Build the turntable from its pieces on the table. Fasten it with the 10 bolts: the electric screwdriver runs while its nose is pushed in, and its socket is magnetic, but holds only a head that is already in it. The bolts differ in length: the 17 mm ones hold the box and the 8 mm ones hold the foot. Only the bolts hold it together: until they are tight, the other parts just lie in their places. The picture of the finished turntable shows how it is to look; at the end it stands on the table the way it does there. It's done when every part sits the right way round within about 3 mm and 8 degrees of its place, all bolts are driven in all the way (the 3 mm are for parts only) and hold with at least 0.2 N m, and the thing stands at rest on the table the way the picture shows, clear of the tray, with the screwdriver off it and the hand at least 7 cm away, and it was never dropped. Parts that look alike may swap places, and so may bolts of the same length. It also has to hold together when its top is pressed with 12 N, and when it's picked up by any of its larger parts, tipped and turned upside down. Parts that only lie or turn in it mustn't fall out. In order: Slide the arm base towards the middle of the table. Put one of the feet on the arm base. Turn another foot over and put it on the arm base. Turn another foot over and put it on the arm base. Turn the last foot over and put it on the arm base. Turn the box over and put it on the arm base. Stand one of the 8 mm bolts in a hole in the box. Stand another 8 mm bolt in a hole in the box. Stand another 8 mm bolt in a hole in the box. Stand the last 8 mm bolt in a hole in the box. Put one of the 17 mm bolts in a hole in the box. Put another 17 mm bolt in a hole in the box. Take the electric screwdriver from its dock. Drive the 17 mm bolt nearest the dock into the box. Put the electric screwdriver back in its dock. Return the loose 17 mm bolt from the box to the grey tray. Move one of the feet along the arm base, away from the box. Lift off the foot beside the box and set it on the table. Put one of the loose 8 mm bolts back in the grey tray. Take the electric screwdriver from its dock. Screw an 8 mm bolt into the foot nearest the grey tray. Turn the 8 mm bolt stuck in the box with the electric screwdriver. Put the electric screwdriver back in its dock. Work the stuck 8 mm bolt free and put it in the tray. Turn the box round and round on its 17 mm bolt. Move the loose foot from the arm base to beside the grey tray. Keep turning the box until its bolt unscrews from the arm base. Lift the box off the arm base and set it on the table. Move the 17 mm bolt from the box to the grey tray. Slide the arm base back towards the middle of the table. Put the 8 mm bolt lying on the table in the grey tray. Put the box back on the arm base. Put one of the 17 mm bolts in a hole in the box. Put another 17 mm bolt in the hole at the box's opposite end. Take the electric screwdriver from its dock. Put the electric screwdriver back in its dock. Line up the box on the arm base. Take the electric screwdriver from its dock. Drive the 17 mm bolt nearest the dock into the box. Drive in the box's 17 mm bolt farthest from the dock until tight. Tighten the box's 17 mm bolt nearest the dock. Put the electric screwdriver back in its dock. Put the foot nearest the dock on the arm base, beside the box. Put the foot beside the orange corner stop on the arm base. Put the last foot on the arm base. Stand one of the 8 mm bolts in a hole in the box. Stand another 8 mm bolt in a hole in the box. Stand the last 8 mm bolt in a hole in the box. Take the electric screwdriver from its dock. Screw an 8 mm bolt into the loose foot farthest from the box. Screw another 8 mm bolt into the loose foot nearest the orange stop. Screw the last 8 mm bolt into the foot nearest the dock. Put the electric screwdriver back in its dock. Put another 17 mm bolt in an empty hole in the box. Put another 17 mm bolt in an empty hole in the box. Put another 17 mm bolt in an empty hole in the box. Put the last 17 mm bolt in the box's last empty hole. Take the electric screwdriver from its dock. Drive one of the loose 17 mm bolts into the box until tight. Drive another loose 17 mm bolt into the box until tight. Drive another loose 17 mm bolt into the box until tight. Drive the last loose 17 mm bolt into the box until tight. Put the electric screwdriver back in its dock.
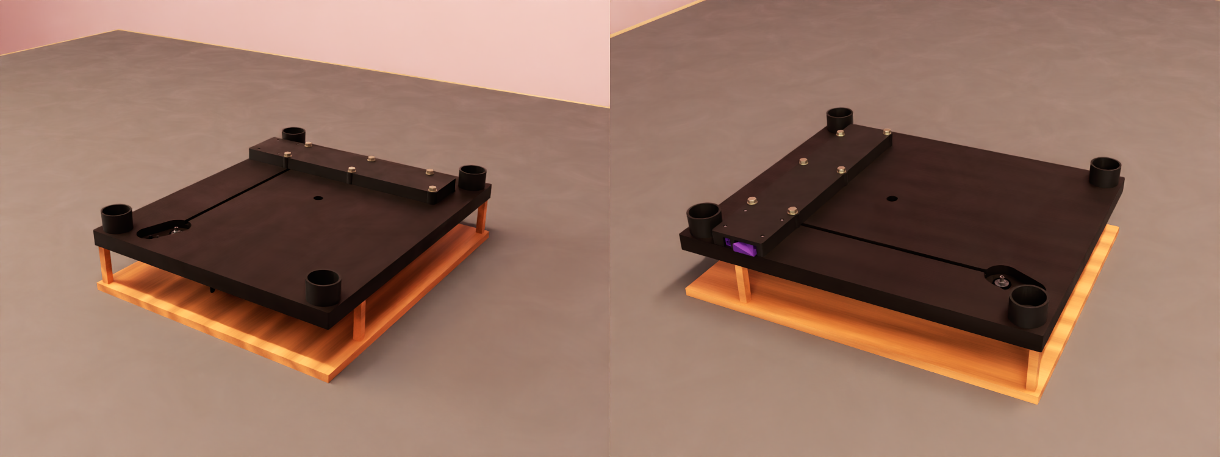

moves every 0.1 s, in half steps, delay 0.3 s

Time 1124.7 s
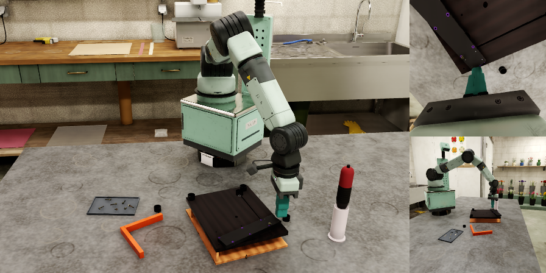C524 R558662478500600501489499599000e524547525

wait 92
R500496500
R500492500
R496488497500516500500
R493486495500542500540
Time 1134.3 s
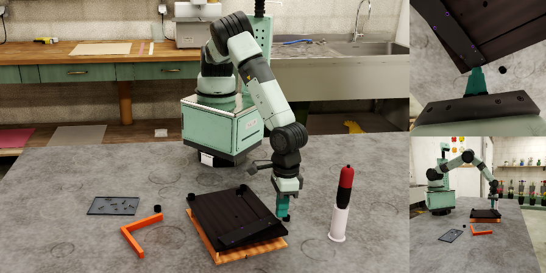C524 R558662478500600501489499599000e524547525

R488488495500564500540
R488494495500574500540
R488500495500576500540
R488500495500576500527
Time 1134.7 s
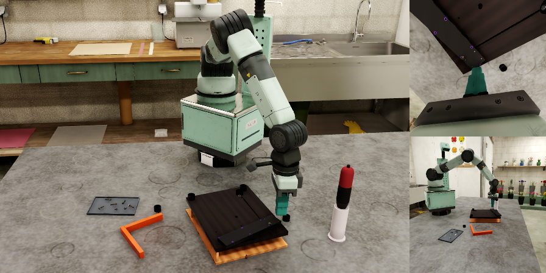C524 R557659477500600500515500599015e525544526

R488498495500578500500
R489498497500576500500
R488498495500576500500
R489500497500578500500
